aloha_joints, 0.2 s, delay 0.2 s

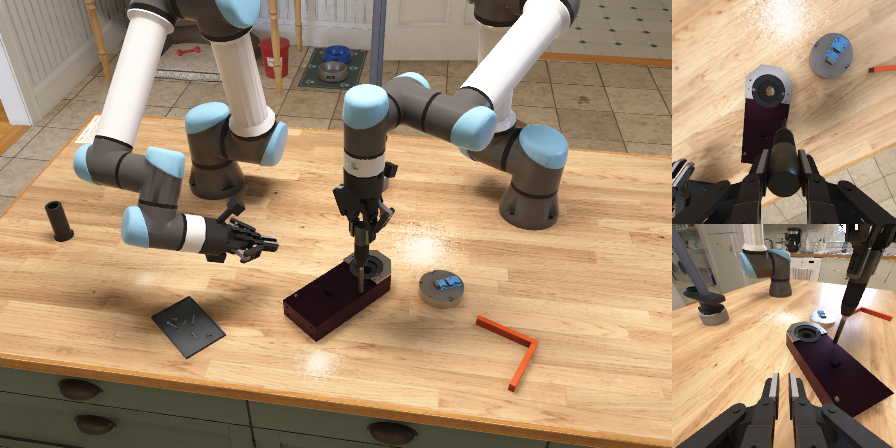R joints -10 14 116 78 46 28, 431 -177 135, -45 78 -44, 87 50 0, 10. L joints 30 9 99 107 90 0, 459 33 225, 0 0 -100, 50 87 0, 30. Camera 1408 142 1025, -76 -13 -64, -16 99 -1
[0.526, 0.156, 1.720, 1.872, 1.569, 0.001, 0.35, -0.166, 0.252, 2.030, 1.368, 0.807, 0.493, 0.12]

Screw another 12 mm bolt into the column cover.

[0.526, 0.159, 1.729, 1.885, 1.571, 0.001, 0.00, -0.166, 0.252, 2.030, 1.368, 0.807, 0.493, 0.12]
